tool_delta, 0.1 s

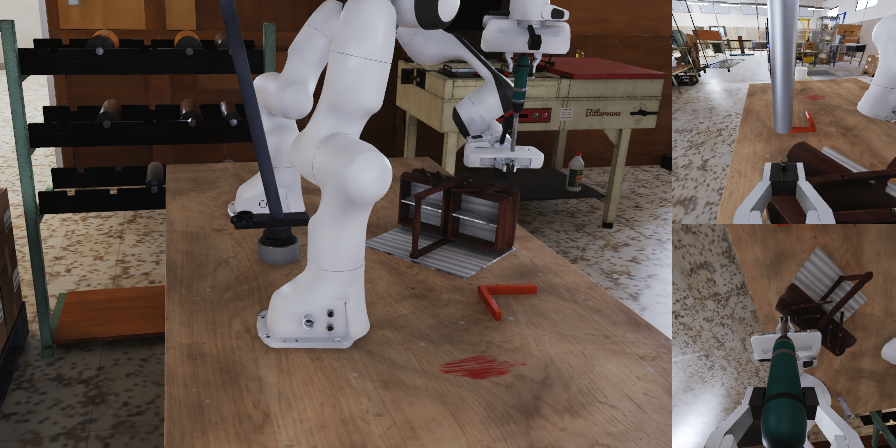R 448 211 1697, 0 100 0, -100 0 3, 30. L 447 461 1708, 4 13 -99, -100 0 -4, 2. Camera 674, 1 34 94, 100 -3 0

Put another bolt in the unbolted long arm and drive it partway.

R501500516500500500470 L500500500500500500498
